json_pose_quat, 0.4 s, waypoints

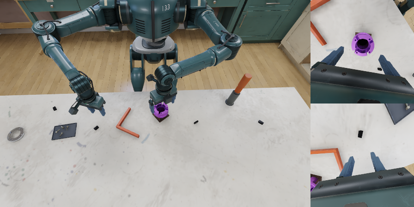R 489 -289 79, 0 0 -100, -30 -95 0, 49. L 482 35 112, -1 0 -100, -49 87 0, 105. Base. Camera 881 -4 724, -56 0 -83, 3 100 -1
{"right": {"position": [0.489, -0.289, 0.079], "rotation": [0.001, 0.988, -0.154, -0.002], "gripper": 0.049}, "left": {"position": [0.482, 0.035, 0.112], "rotation": [0.004, 0.251, -0.968, 0.001], "gripper": 0.105}, "base": [0.000, 0.000, 0.000]}

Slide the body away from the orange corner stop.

{"right": {"position": [0.546, -0.319, 0.055], "rotation": [-0.001, 0.926, -0.379, 0.000]}, "left": {"position": [0.482, 0.035, 0.110], "rotation": [0.000, 0.251, -0.968, 0.002], "gripper": 0.100}}
